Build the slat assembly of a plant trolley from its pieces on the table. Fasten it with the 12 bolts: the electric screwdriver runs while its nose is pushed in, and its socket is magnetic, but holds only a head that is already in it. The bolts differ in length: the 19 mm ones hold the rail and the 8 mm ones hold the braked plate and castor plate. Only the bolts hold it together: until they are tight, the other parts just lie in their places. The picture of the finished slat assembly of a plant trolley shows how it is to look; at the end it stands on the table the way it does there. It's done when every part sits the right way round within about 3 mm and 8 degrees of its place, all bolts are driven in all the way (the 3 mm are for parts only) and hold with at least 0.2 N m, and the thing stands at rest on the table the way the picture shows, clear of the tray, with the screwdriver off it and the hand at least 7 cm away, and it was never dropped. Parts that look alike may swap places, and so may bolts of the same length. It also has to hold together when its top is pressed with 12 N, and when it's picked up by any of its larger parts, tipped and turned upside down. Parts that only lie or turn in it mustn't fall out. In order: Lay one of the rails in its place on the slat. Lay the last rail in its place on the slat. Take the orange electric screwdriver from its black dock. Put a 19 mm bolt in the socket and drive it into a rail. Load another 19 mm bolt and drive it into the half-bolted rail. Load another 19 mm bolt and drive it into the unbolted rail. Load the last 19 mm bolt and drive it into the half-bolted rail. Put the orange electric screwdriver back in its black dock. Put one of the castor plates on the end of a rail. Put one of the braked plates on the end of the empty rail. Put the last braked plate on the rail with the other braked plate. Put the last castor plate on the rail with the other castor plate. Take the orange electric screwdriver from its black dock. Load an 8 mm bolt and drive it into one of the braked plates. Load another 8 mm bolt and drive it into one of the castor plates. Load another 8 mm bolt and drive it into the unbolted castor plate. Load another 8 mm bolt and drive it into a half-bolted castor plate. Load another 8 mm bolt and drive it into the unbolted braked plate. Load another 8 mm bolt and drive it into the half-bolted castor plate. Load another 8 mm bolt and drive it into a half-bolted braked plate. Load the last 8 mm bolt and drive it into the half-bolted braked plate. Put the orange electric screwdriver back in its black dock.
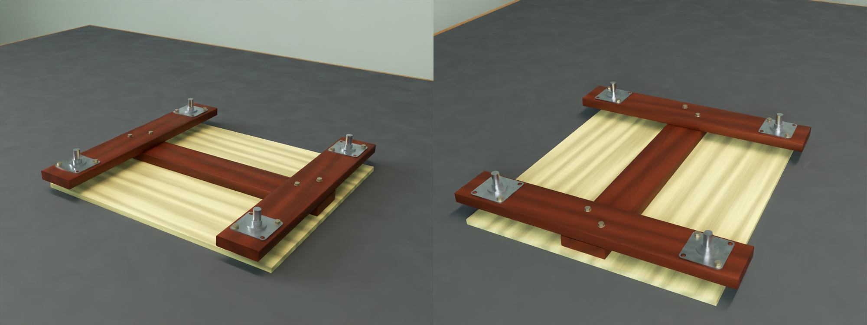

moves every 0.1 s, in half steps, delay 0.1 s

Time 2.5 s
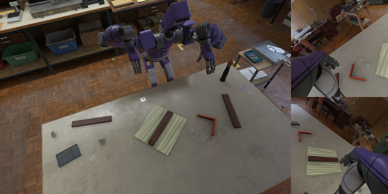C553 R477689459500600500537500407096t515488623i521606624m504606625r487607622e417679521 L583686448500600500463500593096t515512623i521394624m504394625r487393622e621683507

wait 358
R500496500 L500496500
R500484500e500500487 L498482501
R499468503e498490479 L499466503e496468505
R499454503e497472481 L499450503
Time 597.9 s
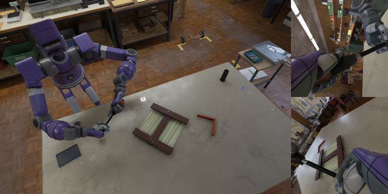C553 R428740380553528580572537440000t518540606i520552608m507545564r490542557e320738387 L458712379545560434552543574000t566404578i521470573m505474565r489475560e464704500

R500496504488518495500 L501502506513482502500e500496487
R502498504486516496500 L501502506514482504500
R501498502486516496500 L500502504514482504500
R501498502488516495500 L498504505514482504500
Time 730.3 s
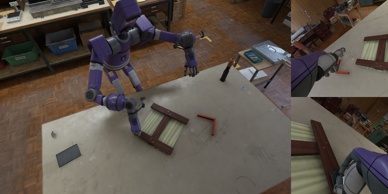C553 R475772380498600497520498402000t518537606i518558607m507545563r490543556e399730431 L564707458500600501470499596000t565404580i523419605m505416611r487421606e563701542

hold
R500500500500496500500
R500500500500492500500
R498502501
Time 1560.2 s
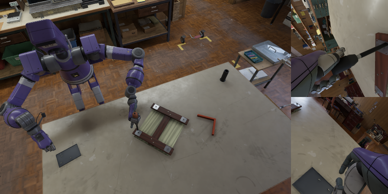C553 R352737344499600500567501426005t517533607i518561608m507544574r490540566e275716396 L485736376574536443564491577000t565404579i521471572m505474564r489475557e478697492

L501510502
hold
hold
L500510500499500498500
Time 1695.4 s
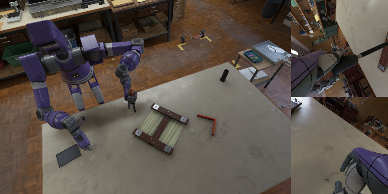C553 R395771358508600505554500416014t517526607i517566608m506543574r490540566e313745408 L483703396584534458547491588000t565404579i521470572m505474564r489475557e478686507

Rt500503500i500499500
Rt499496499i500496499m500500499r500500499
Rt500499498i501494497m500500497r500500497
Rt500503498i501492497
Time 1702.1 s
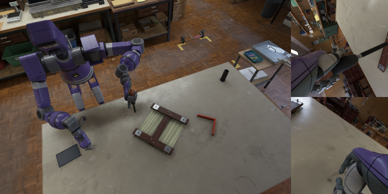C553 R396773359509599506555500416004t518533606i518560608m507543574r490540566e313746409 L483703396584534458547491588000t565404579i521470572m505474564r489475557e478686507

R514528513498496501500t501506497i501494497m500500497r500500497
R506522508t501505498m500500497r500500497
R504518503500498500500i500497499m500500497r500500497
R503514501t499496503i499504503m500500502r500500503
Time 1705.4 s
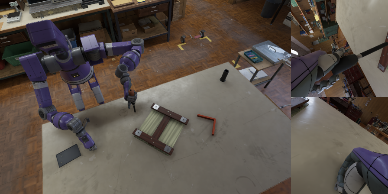C553 R399782361508600506557500418000t518540606i519553607m507543573r490540565e314748412 L483703396584534458547491588000t565404579i521470572m505474564r489475557e478686507

Rt501504498i501496498m500500497r500500497
Rm500500497r500500497e524520533
Rt500504498m500500497
Rm500500497r500500497
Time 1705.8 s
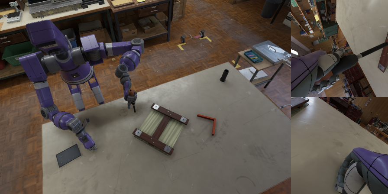C553 R399782361508599506557500418000t518540606i519553607m507543569r490540561e316749414 L483703396584534458547491588000t565404579i521470572m505474564r489475557e478686507

R500498500m500500497
R500494500i500497499m500500497r500501497e495496491
R502488499m500500497e492492484
R499484498m500501498e491488482 Le500492500
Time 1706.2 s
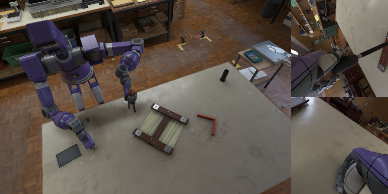C553 R399781362508600506557500418000t517540606i519553608m507544566r490541558e317750415 L483703396584534458547491588000t565404579i521470572m505474564r489475557e478686507

R499480498t501503498r500501499
R498474501
R498476501r500501499
R500480500r500501500
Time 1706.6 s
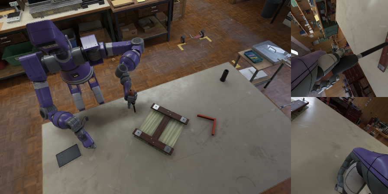C553 R399777361508599506557500418000t518540606i519553608m507544564r490542557e316748412 L483703396584534458547491588000t565404579i521470572m505474564r489475557e478685507

R502488499
hold
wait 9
Rt500503499
hold
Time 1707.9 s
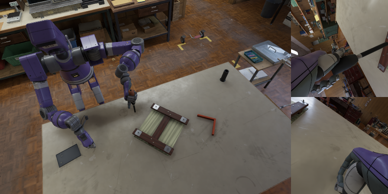C553 R399775361508600506557500418000t518540606i519553608m507544564r490543557e316747412 L483703396584534458547491588000t565404579i521470572m505474564r489475557e478685507

hold
hold
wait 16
R500494500i501496498 L496500497501500502500
R498484501 L493500495502502504500
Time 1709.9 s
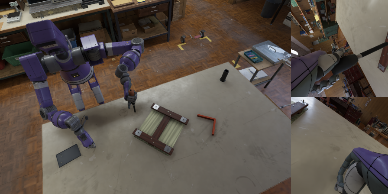C553 R399775361508600506557500418000t518540606i519553608m507544564r490543557e316747412 L483703396584534458547491588000t565404579i521470572m505474564r489475557e478685507

R498466501499496498500 L488498490502504504500
R498448501497488499500 L485498488502506504500
R496440502495478503500 L476500481503508505500
R495442503493470504500 L470498473502510508500
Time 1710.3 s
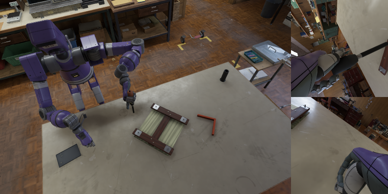C553 R399768361509600505561499420000t518540606i519553608m507544564r490543557e316746409 L481703394583536456550491586000t565404579i521470572m505474564r489475557e478685505

R495448503492464502500e482472466 L462498466504512512500
R495452503490462503500 L456498460507514512500
R493456504490462503500 L453500457507516512500
R493456504492462502500 L451502458507518512500
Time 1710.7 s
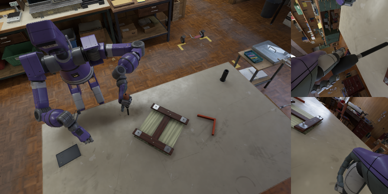C553 R397757362505600500578496438000t518540606i519553608m507544564r490543557e313740403 L473703387576542451557492582000t565404579i521470572m505474564r489475557e479686497

R493460504492462502500 L449502459506518511500
R493462504492462502500 L447500455505518513500
R493468504491462500500 L448498453505516513500e495492448
R492474502491462500500 L449498455507516512500
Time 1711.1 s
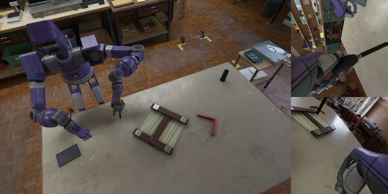C553 R396748363504600495592494462000t518540606i519553608m507544564r490543557e310735398 L462704377565550444568494573000t565404579i521470572m505474564r489475557e479687487

R492480502490462498500 L449498455507518512500
R493486504492462497500 L449498455507518512500
R493490504492464497500 L449496455505516513500
R491494505491464496500 L447500455505516513500
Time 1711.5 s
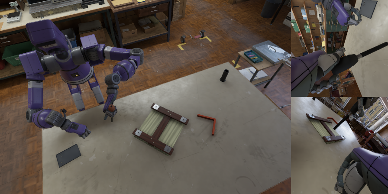C553 R395743363507599489599492491000t518540606i519553608m507544564r490543557e307731395 L451704367553558439577497564000t565404579i521470572m505474564r489475557e477685476

R491496505491464496500 L448502457507518512500
R490498503490464494500 L449500455507518512500
R492500502491464491500 L451500454507518512500e479494448
R490500503489464488500 L451502454507516512500
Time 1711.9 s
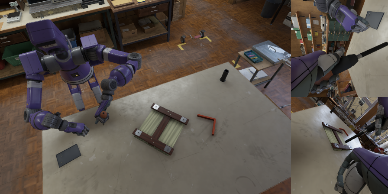C553 R393742364514598485598489518000t518540606i519553608m507544564r490543557e305730395 L439705357540565435584502554000t565404579i521470572m505474564r489475557e473686464

R490498503488466486500 L449502455505516513500
R490498503486468482500 L446498454505518513500
R490498503487470480500 L450498456507518512500
R490498503486472478500 L454498459506516511500
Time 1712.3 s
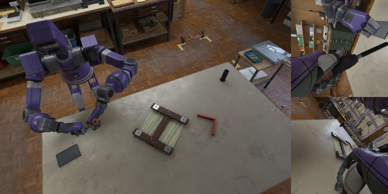C553 R392742364528594481588482544000t518540606i519553608m507544564r490543557e302731395 L428705347526571434590508543000t565404579i521470572m505474564r489475557e468686453

R490498503487474475500 L455498462504514512500
R489498501487474475500 L459500465505512509500
R491498500487476475500 L465502471505510509500e471500466
R492500502488476473500 L468504478504510507500
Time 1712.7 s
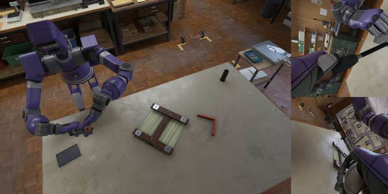C553 R390741365548585480573473562000t518540606i519553608m507544564r490543557e299734398 L418706338513575435593513534000t565404579i521470572m505474564r489475557e460687443

R492498502488476473500 L474506484503508505500
R491498500486476473500 L476508492502504504500
R491498500487478475500 L475512500501504502500
R494498501491480478500 L479512507501502502500
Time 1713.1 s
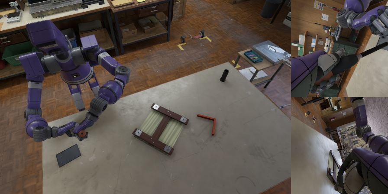C553 R389740365568572483554467577000t518540606i519553608m507544564r490543557e298737401 L411707335506576436594516529000t565404579i521470572m505474564r489475557e456688438

R496498502492484481500 L482514509
R498500501493488486500 L487512509
R498500501494490489500 L490510507
R497500499497494495500 L492506506
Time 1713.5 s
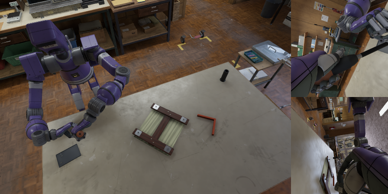C553 R389739365579560488540465585000t518540606i519553608m507544564r490543557e300738402 L407710336505577436595517528000t565404579i521470572m505474564r489475557e456690438

R500498500498496496500
L499500503
R500500500
hold
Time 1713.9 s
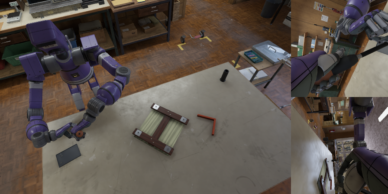C553 R389739365581557490535465587000t518540606i519553608m507544564r490543557e301738402 L406711337505576436595517528000t565404579i521470572m505474564r489475557e456690438

hold
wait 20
Ri500496497
hold
hold
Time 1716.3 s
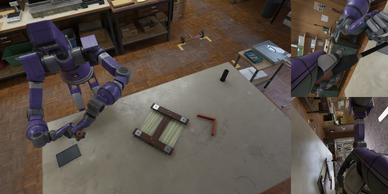C553 R389739365581557490535465587000t517540606i519553608m507544564r490543557e301738402 L406712337505577436595517528000t565404579i521470572m505474564r489475557e456690438

hold
hold
hold
hold
hold
hold
hold
hold
Rt500502499
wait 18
R503498501
R510498497
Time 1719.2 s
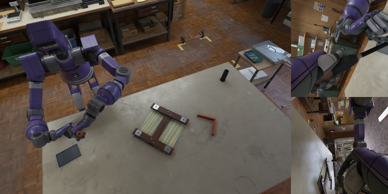C553 R389739365581557490535465587000t517540606i519553608m507544564r490543557e301738402 L406712337505577436595517528000t565404579i521470572m505474564r489475557e456690438

R513496495
R512494496
R507492496
R503492496
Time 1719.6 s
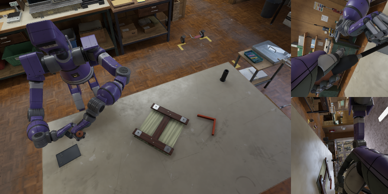C553 R391738365581557490535465587000t517540606i519553608m507544564r490543557e303738401 L406712337505577436595517528000t565404579i521470572m505474564r489475557e456690438

R501494497
R501494497
hold
R502496499
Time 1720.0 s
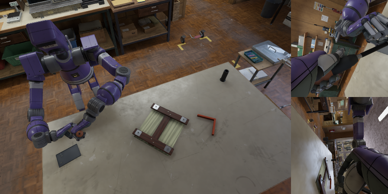C553 R391737364581557490535465587000t518540606i519553608m507544564r490543557e303737400 L406711337505577436595517528000t565404579i521470572m505474564r489475557e456690438

hold
Rt500503499
hold
hold
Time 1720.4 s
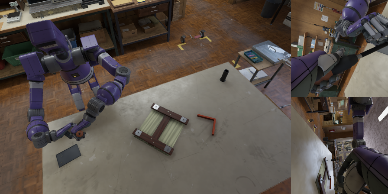C553 R391737364581557490535465587000t518540606i519553608m507544564r490543557e304737400 L406711337505577436595517528000t565404579i521470572m505474564r489475557e456690438

hold
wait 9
R500500500
R500502500
R500504500
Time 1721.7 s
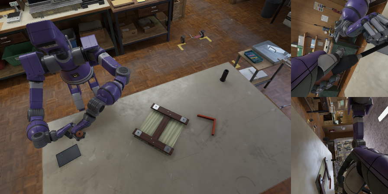C553 R391737364581557490535465587000t518540606i519553608m507544564r490543557e304737400 L406711337505577436595517528000t565404579i521470572m505474564r489475557e456690438

hold
hold
hold
R500498500
R500496500
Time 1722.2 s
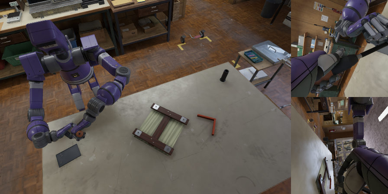C553 R391737364581557490535465587000t518540606i519553608m507544564r490543557e304737400 L406712337505577436595517528000t565404579i521470572m505474564r489475557e456691438

hold
hold
hold
hold
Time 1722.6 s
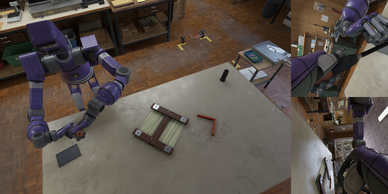C553 R391737364581557490535465587000t518540606i519553608m507544564r490543557e304737400 L406711337505577436595517528000t565404579i521470572m505474564r489475557e456690438

hold
hold
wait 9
R500500500
R498504501
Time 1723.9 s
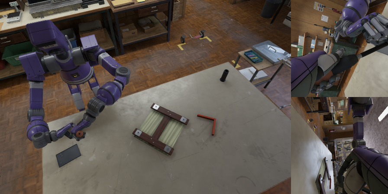C553 R391737364581557490535465587000t518540606i519553608m507544564r490543557e304737400 L406711337505577436595517528000t565404579i521470572m505474564r489475557e456690438

R499504503
hold
R500500500
R500498500
R502496499
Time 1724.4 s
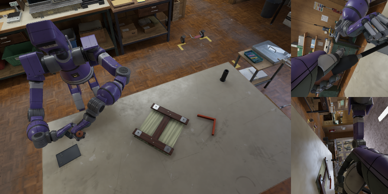C553 R391737364581557490535465587000t518540606i519553608m507544564r490543557e303737400 L406712337505577436595517528000t565404579i521470572m505474564r489475557e456691438

R501496497
R501498497
hold
hold
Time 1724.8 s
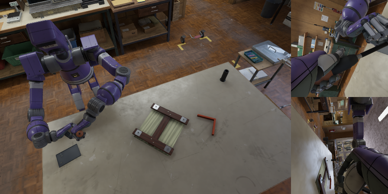C553 R391737363581557490535465587000t518540606i519553608m507544564r490543557e304737400 L406711337505577436595517528000t565404579i521470572m505474564r489475557e456690438

hold
hold
Ri501497498
hold
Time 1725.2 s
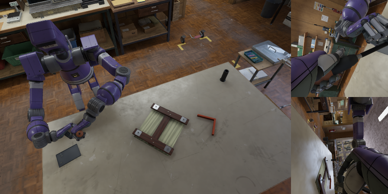C553 R392737363581557490535465587000t518540606i519552607m507544564r490543557e304737400 L406711337505577436595517528000t565404579i521470572m505474564r489475557e456690438

Ri501497498
hold
L501498502502500499500
R501498502497506504500 L503498501503494496500
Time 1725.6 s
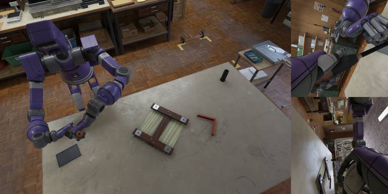C553 R392737363581557490535465587000t518540606i520552607m507544564r490543557e304737400 L406711337505577436595517528000t565404579i521470572m505474564r489475557e456690438

R501496502495514507500t499503498 L504498503505488493500
R501498502491518509500 L505498504509484491500
R500498500491518509500 L505498504509482491500
R501500502493516508500 L503500505509482491500
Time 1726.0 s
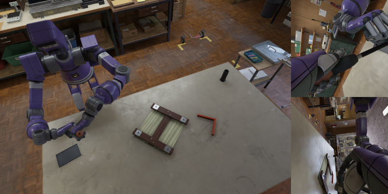C553 R392737363578560483542469585000t518541606i520552607m507544564r490543557e301738401 L407711337511578439593513534000t565404579i521470572m505474564r489475557e456687438

R501498502493516508500 L503500505509482491500
R502498504491518509500 L505498504509484491500e493472495
R502498504491518509500 L503498505509484491500
R502496504493516508500t500503499 L503498505507484492500
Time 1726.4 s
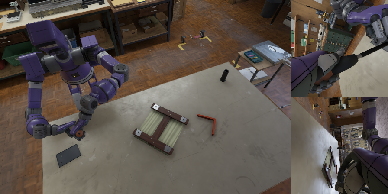C553 R392737363570564468556478580000t517541606i520552607m507544564r490543557e298738403 L409712338526581447588503547000t565404579i521470572m505474564r489475557e455682437

R501498502493516508500 L503500505507484492500
R500496500493516508500 L505498504509482491500
R497498499493516508500 L503498505509482491500
R497498499491518509500t500503498 L503498505507482492500
